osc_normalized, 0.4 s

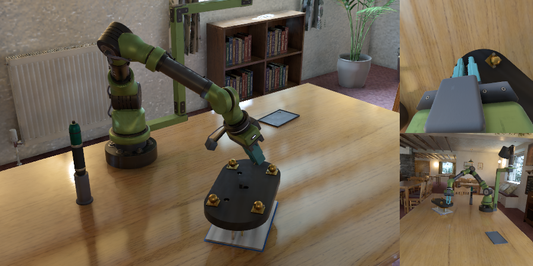R 422 170 119, 3 50 -87, 100 -6 0, 13. Camera 1268 -612 718, -74 52 -42, 58 81 -2

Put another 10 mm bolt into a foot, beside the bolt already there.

[0.000, 0.001, 0.026, -0.039, 0.001, 0.007, 0.73]
